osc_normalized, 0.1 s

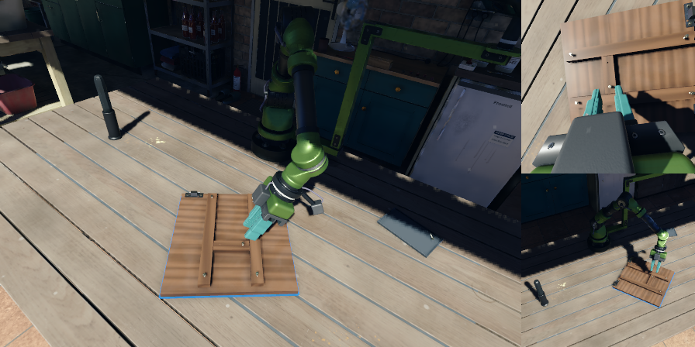R 425 200 86, 34 -33 -88, -74 -67 -3, 25. Camera 792 431 593, -67 -40 -62, -57 82 8

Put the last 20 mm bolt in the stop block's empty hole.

[-0.021, 0.026, 0.025, 0.021, 0.023, 0.086, 0.57]
